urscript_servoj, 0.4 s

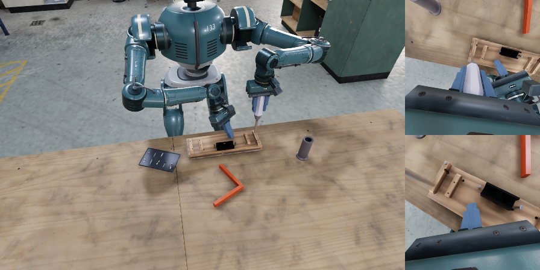R joints 75 9 -102 110 -138 70 70, 378 100 40, 39 32 -86, 64 -76 0, 0. L joints 80 53 -72 121 -90 102 66, 384 205 177, 0 0 -100, 0 -100 0, 29. Torso joints 336. Base. Camera 1138 -128 819, -70 10 -70, 16 99 -2
servoj([1.3049, 0.1628, -1.7718, 1.9135, -2.4002, 1.2270, 1.2216]) # right
rq_move(255) # right
servoj([1.4042, 0.9301, -1.2577, 2.1046, -1.5656, 1.7783, 1.1581]) # left
rq_move(187) # left
set_torso([0.336])
set_base([0.000, 0.000, 0.0000])

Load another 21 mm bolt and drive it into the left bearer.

servoj([1.3047, 0.1618, -1.7723, 1.9105, -2.3972, 1.2264, 1.2197]) # right
servoj([1.3946, 0.9350, -1.2630, 2.1065, -1.5753, 1.7693, 1.1530]) # left
rq_move(254) # left
set_base([0.000, 0.000, -0.0001])
